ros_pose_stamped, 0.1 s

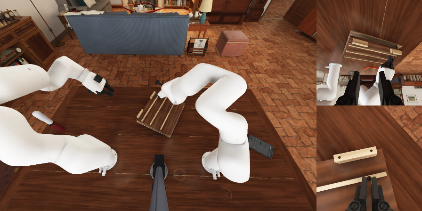R 544 2 78, 35 44 -83, 80 -61 2, 7. L 414 328 250, 0 -64 -77, 100 0 0, 30. Camera -87 2 799, 59 2 -81, 3 -100 0
right_pose: {position: {x: 0.5438, y: 0.0021, z: 0.0783}, orientation: {x: -0.856, y: -0.426, z: -0.266, w: 0.123}}
right_gripper: {position: 0.0067}
left_pose: {position: {x: 0.4142, y: 0.3279, z: 0.2500}, orientation: {x: 0.664, y: 0.665, z: -0.242, w: 0.240}}
left_gripper: {position: 0.0295}

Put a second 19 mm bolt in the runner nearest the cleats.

right_pose: {position: {x: 0.5437, y: 0.0021, z: 0.0762}, orientation: {x: -0.856, y: -0.426, z: -0.266, w: 0.123}}
right_gripper: {position: 0.0075}
